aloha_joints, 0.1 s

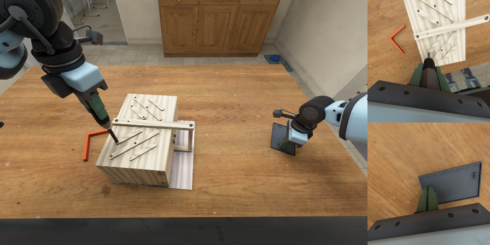R joints 110 59 -116 88 89 -61 146, 495 -414 27, 0 0 -100, 90 -43 0, 2. L joints 114 46 -71 116 -80 107 39, 426 207 312, -1 0 -100, -53 -85 0, 29. Torso joints 436. Base. Camera 173 -1 581, 62 0 -78, -1 -100 0
[1.994, 0.807, -1.245, 2.017, -1.400, 1.874, 0.683, 0.27, 1.921, 1.022, -2.033, 1.538, 1.556, -1.062, 2.544, 0.02, 0.436, 0.000, 0.000, 0.000]

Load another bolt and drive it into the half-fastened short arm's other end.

[1.984, 0.811, -1.249, 2.020, -1.407, 1.865, 0.679, 0.00, 1.921, 1.021, -2.032, 1.536, 1.556, -1.063, 2.544, 0.00, 0.436, 0.000, 0.000, 0.000]
